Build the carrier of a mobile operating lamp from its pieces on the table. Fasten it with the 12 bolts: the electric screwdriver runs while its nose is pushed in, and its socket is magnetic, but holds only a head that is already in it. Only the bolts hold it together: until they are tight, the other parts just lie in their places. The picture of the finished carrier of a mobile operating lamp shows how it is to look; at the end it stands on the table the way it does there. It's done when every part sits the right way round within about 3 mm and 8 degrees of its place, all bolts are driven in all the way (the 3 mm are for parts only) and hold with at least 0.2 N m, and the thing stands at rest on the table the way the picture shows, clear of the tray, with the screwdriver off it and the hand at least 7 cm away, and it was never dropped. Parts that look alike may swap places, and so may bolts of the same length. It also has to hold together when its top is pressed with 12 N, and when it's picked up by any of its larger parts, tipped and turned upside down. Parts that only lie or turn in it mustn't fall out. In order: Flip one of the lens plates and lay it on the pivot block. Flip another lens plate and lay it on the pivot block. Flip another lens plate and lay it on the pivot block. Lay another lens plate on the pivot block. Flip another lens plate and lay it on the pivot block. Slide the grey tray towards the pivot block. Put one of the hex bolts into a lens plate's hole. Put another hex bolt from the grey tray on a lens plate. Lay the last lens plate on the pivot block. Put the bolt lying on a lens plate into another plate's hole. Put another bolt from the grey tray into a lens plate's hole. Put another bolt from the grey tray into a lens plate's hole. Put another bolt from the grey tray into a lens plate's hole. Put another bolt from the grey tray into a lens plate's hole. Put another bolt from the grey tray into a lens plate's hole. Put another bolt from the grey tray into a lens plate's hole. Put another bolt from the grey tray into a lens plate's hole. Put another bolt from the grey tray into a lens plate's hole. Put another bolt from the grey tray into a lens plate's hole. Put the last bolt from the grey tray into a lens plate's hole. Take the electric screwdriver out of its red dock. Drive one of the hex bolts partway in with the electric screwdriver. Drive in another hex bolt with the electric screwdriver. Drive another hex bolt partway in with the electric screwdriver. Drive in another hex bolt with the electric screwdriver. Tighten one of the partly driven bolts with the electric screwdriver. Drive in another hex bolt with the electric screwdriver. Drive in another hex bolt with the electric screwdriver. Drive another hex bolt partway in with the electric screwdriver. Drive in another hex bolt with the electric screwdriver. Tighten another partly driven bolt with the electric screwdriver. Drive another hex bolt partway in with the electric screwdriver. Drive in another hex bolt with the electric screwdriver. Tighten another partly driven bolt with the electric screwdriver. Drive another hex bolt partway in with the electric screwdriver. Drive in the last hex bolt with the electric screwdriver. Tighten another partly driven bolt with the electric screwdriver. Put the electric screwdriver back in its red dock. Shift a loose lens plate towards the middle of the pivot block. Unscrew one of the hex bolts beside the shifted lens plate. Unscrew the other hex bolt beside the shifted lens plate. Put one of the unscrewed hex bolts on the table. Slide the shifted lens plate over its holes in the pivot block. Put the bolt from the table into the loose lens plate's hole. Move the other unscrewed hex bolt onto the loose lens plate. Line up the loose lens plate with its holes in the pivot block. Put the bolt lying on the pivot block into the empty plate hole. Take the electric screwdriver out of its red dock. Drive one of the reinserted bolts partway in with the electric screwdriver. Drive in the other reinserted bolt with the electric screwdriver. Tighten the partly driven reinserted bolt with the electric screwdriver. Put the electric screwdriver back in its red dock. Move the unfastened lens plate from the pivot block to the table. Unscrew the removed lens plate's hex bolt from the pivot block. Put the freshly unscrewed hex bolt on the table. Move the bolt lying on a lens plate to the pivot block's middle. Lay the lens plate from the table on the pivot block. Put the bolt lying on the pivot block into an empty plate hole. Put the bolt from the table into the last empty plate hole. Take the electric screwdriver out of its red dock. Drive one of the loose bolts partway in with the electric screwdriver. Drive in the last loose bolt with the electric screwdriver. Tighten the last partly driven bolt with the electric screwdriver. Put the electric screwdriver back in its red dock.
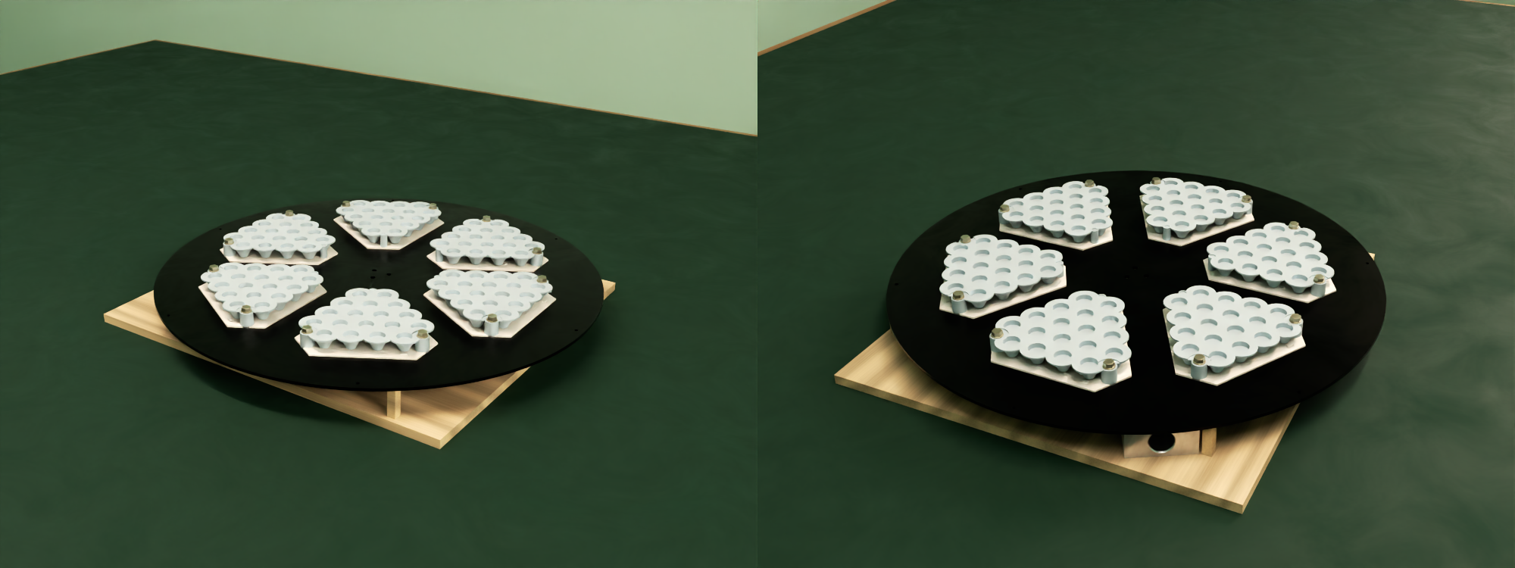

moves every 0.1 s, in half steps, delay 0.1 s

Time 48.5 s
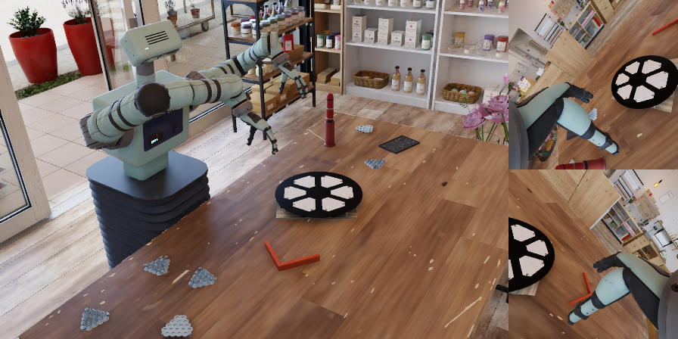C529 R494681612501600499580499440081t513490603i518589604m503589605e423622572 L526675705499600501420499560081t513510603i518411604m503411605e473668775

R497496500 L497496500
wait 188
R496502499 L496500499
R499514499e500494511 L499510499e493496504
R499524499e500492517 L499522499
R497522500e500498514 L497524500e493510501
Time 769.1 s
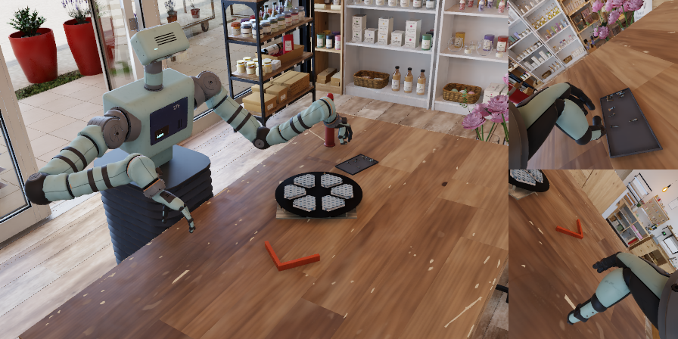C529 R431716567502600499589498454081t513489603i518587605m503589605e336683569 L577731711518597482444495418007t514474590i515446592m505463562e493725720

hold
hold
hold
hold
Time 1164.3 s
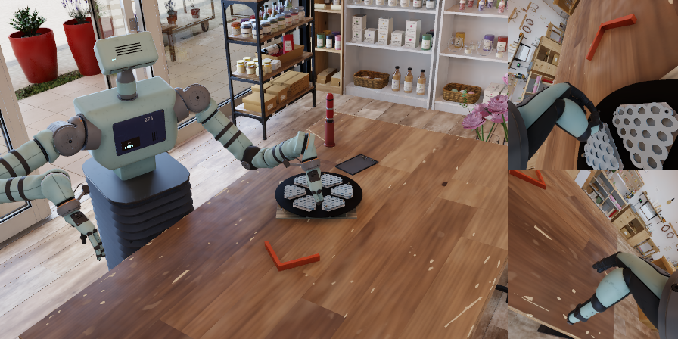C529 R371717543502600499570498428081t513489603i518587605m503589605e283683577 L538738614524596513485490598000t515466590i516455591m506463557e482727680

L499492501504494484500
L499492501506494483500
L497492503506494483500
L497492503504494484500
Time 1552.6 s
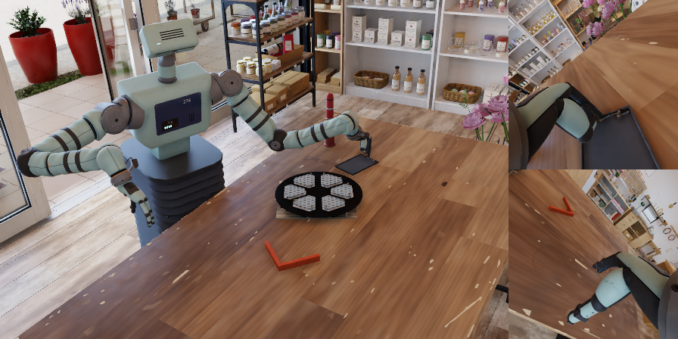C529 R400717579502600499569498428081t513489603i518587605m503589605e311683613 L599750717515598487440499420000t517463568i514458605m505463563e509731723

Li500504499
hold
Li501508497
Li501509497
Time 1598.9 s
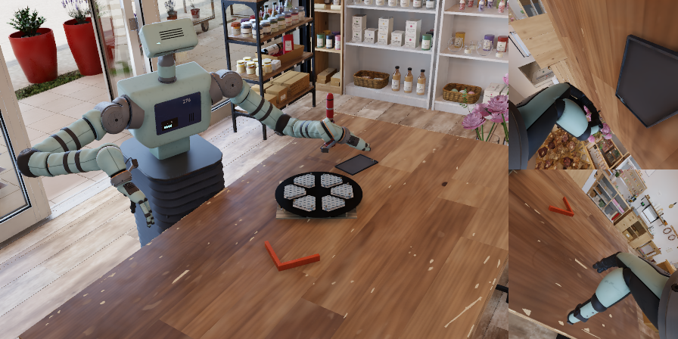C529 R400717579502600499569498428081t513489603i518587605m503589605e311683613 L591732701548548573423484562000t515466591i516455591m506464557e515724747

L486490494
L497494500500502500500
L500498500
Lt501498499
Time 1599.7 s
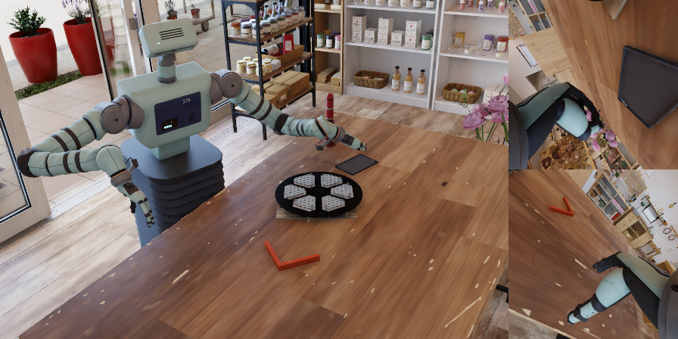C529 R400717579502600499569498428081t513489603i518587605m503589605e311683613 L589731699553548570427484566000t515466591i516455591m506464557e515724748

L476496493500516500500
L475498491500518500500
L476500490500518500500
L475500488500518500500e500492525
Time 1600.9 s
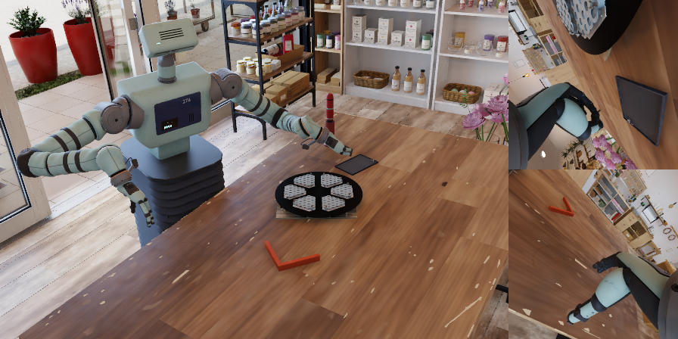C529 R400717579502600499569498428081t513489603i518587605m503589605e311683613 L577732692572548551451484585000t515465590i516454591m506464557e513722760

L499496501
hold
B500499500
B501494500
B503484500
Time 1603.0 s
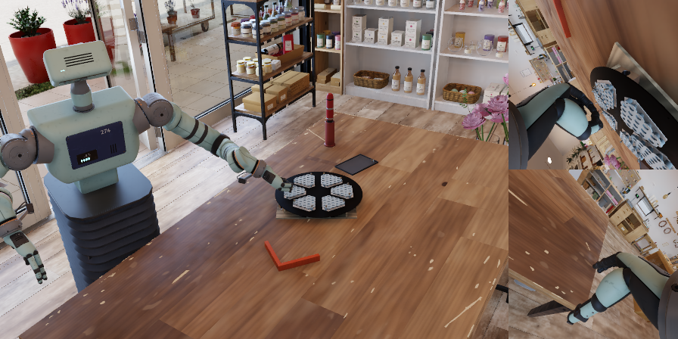C529 R336717522502600499569498427081t513489603i518587605m503589605e248683556 L514731633572548550451484586000t515465590i516454591m506464557e451722701

hold
hold
hold
hold
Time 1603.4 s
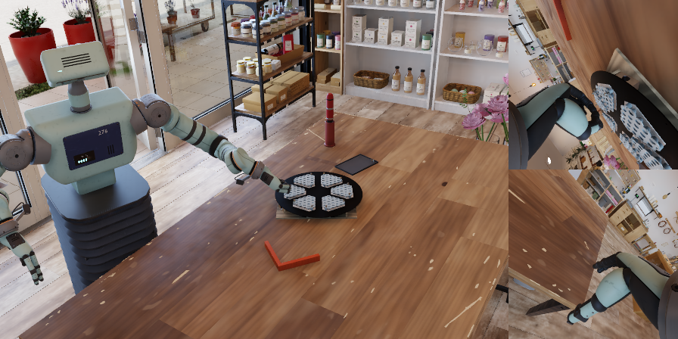C529 R336717522502600499569498427081t513489603i518587605m503589605e248683556 L515732633572548550451484586000t515465590i516454591m506464557e451722701

hold
hold
hold
hold
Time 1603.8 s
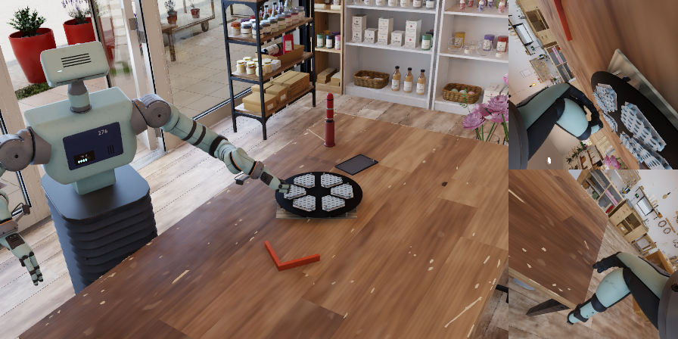C529 R336717521502600499569498427081t513489603i518587605m503589605e248683556 L514732632572548550451484586000t515465590i516454591m506464557e451722701

hold
hold
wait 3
L499500504
L498504510t499498499
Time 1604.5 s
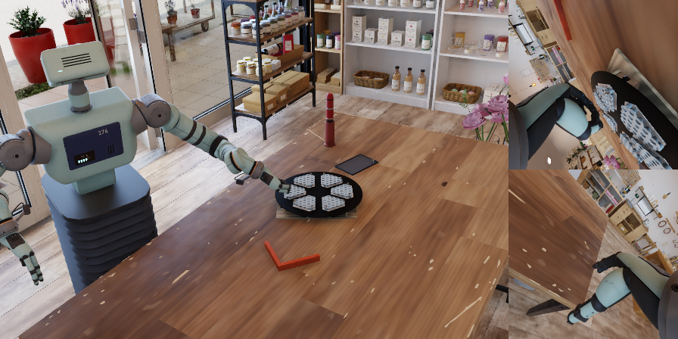C529 R336717522502600499569498427081t513489603i518587605m503589605e248683556 L514732632572548550451484586000t515465590i516454591m506464557e450722701

L501512516500498500500
L504520521500496500500
L504526524
L503528520501498499500
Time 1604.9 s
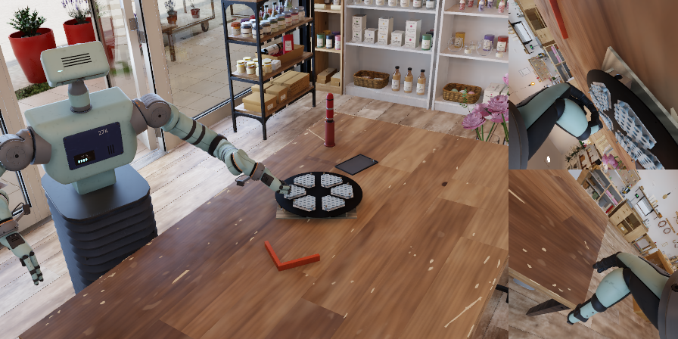C529 R336717522502600499569498427081t513489603i518587605m503589605e248683556 L515736636571548551450484585000t515465590i516454591m506464557e449722704

L500524511t500498499
L499516504
L499506501
L499500501
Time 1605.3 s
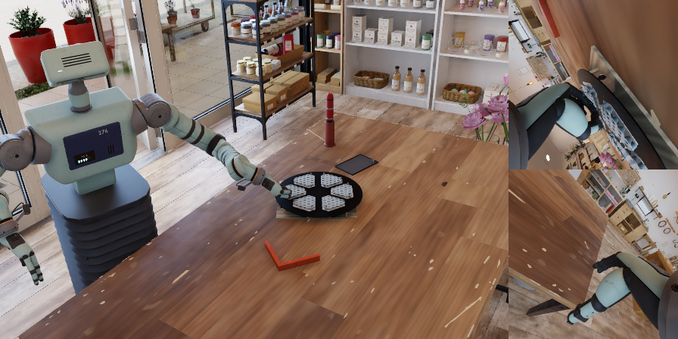C529 R336717522502600499569498427081t513489603i518587605m503589605e248683556 L515741638571547552449483585000t515465590i516454591m506464557e447723705

hold
hold
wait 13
L499498501501502501500
L497498500506504503500
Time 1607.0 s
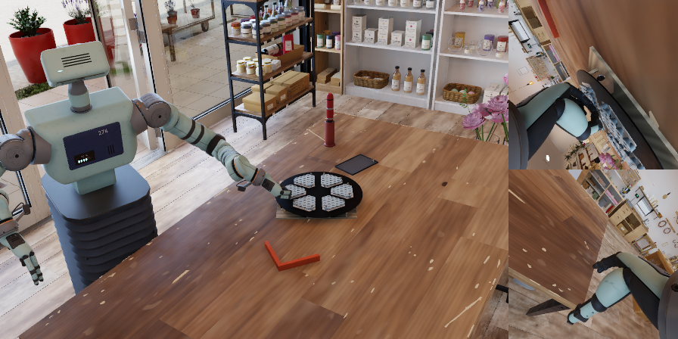C529 R336717522502600499569498427081t513489603i518587605m503589605e248683556 L515741638571547552450483585000t515465590i516454591m506464557e447723706

L497498500511506503500
L496498499514508503500
L496498499511506503500
L497498500508504503500
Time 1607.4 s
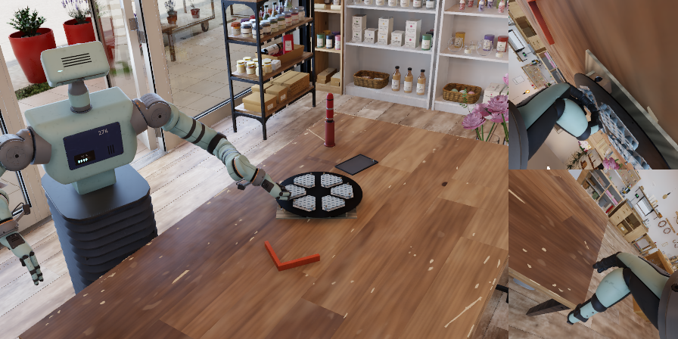C529 R336717522502600499569498427081t513489603i518587605m503589605e248683556 L514742637573544552454474585000t515465590i516454591m506464557e449722705

L499498501
hold
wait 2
Lt501498498
hold
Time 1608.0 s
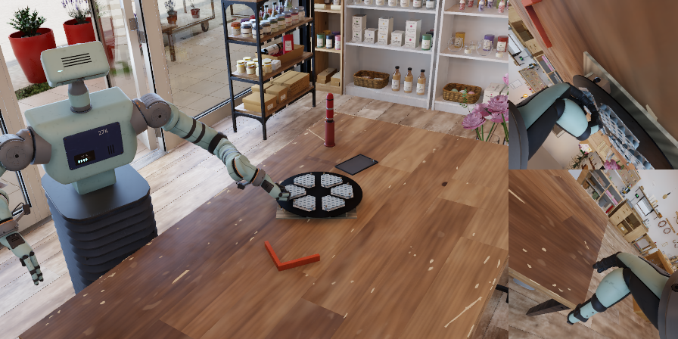C529 R336717522502600499569498427081t513489603i518587605m503589605e248683556 L514742637573544553455472585000t515465590i516454591m506464557e449721705

hold
Lt500498499
hold
hold
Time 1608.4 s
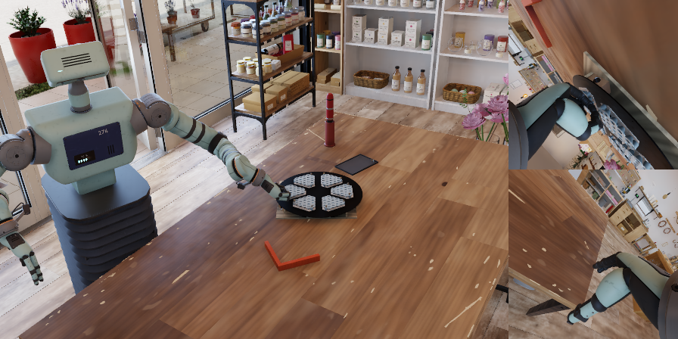C529 R336717522502600499569498427081t513489603i518587605m503589605e248683556 L514742637573544553455472585000t515466590i516454591m506464557e449721705

hold
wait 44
L500500503
L500502503
hold
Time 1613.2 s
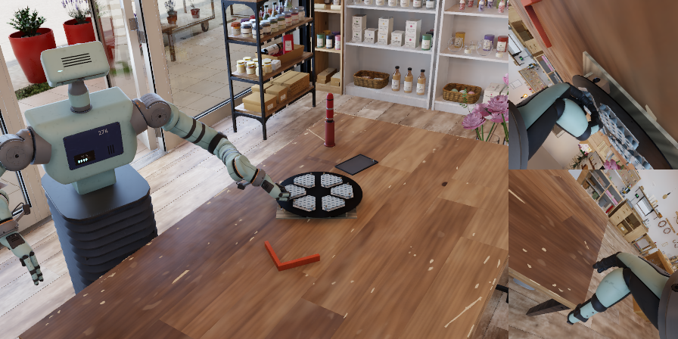C529 R336717522502600499569498427081t513489603i518587605m503589605e248683556 L514742637573544553455472585000t515466590i516454591m506464557e449721705

L499500501
hold
hold
L500498500
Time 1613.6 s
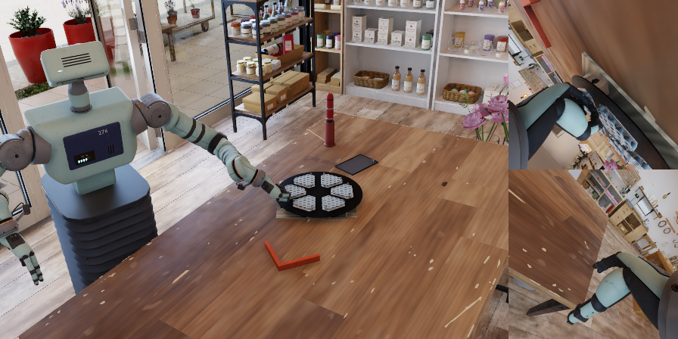C529 R336717522502600499569498427081t513489603i518587605m503589605e248683556 L514743637573544553455472585000t515466590i516454591m506464557e449721705

hold
hold
hold
hold
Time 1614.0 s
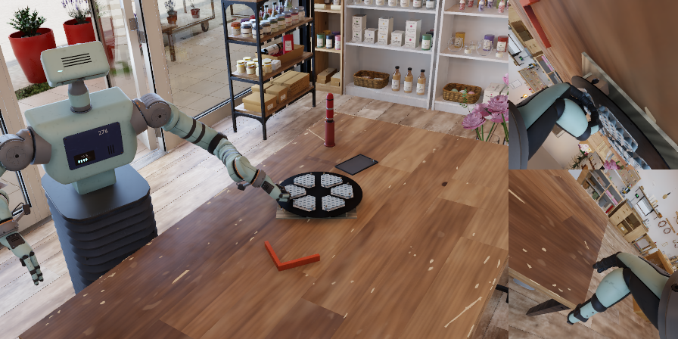C529 R336717522502600499569498427081t513489603i518587605m503589605e248683556 L514743637573544553455472585000t515465590i516454591m506464557e449721705

hold
Lt501499500
hold
hold
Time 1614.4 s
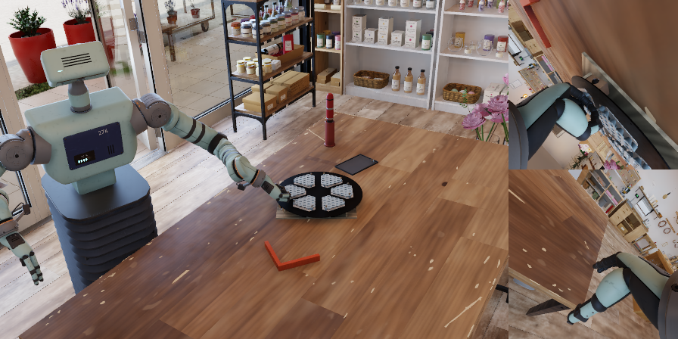C529 R336717522502600499569498427081t513489603i518587605m503589605e248683556 L514743637573544553455472585000t515466590i516454591m506464557e449721705

hold
Lt500498499
hold
hold
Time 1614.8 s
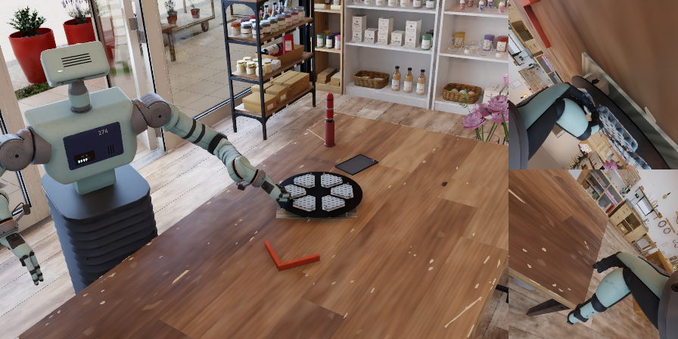C529 R336717522502600499569498427081t513489603i518587605m503589605e248683556 L514743637573544553455472585000t515466590i516455591m506464557e449721705

hold
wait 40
L499498501
L499498501499500496500
L499498501497500491500
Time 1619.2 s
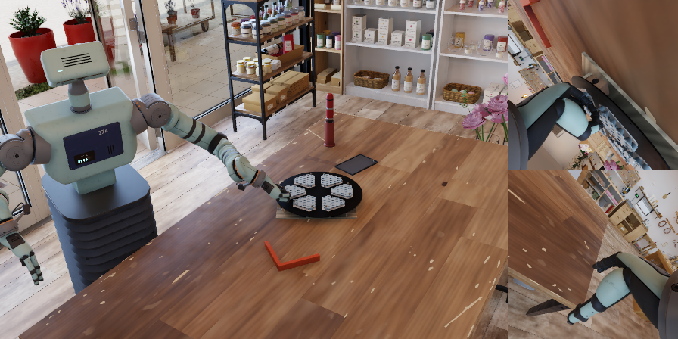C529 R336717522502600499569498427081t513489603i518587605m503589605e248683556 L514743637573544553455472585000t515466590i516455591m506464557e449722705

L497498503499500487500
L497500503499500484500
L497500503497502486500
L497498503499502490500
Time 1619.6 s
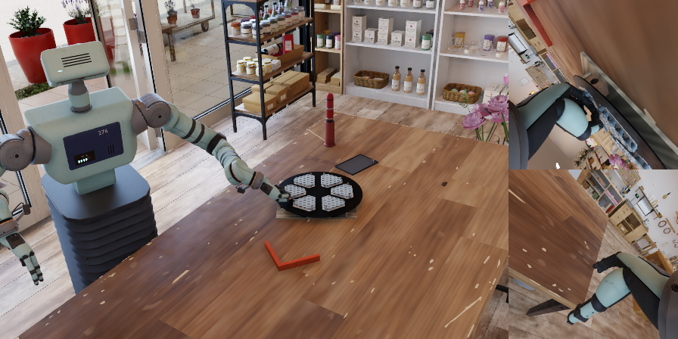C529 R336717522502600499569498427081t513489603i518587605m503589605e248683556 L514743637577537552453478585000t515466590i516455591m506464557e447722707

hold
L499498501
hold
hold
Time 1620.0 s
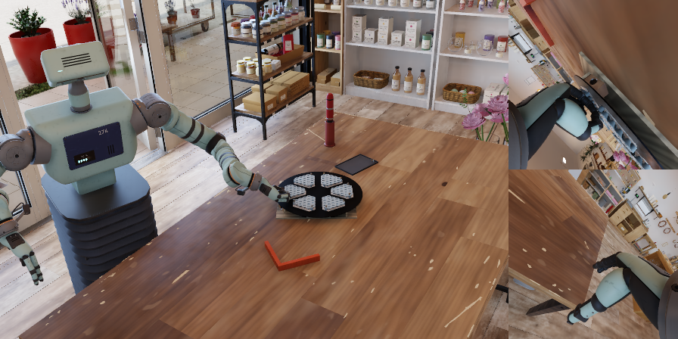C529 R336717522502600499569498427081t513489603i518587605m503589605e248683556 L514743637579535551453480586000t515466590i516455591m506464557e447722707

hold
hold
hold
hold
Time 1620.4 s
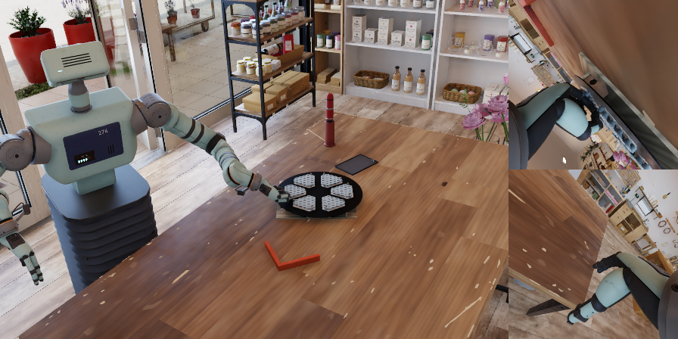C529 R336717522502600499569498427081t513489603i518587605m503589605e248683556 L514743637579535551453480586000t515466590i516455591m506464557e447722707

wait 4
L500498500
L501498499
L501496499
hold
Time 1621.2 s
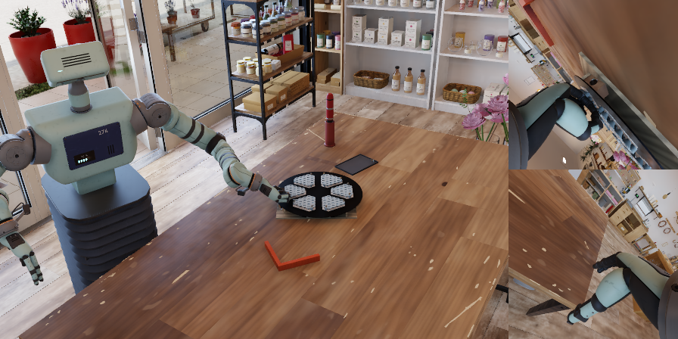C529 R336717522502600499569498427081t513489603i518587605m503589605e248683556 L514743637579535551453480586000t515466590i516455591m506464557e447722706

hold
Lt499498499
hold
hold
